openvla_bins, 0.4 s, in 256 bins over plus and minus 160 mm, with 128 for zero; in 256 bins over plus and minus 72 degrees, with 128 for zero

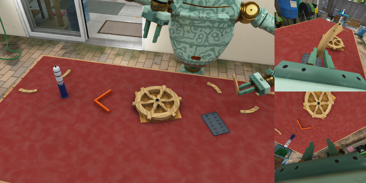R 56 -233 994, -22 82 52, 75 49 -45, 42. L 508 -4 1139, -92 35 15, -15 -68 72, 22. Base. Camera 985, -1 -73 -68

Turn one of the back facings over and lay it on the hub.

196 150 105 112 86 105 98 90 87 123 129 131 169 1 128 128 128
